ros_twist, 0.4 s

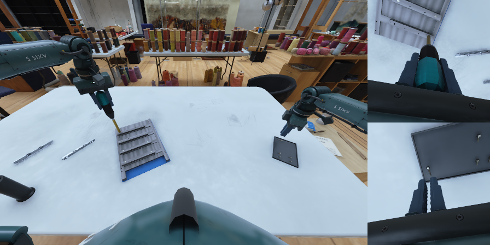R 524 -487 56, 1 0 -100, -86 51 -1, 7. L 548 331 202, 0 0 -100, -57 82 0, 33. Base. Head 0 42. Camera 113 0 492, 74 0 -67, 0 -100 0

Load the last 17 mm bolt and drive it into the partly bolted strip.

right_twist: {linear: {x: 0.000, y: 0.000, z: 0.000}, angular: {x: 0.00, y: 0.00, z: 0.00}}
right_gripper: {position: 0.009}
left_twist: {linear: {x: 0.004, y: 0.000, z: -0.005}, angular: {x: 0.00, y: 0.00, z: 0.00}}
left_gripper: {position: 0.000}
cmd_vel: {linear: {x: 0.000, y: 0.000}, angular: {z: 0.000}}
head: {pan: 0.00, tilt: 0.00}
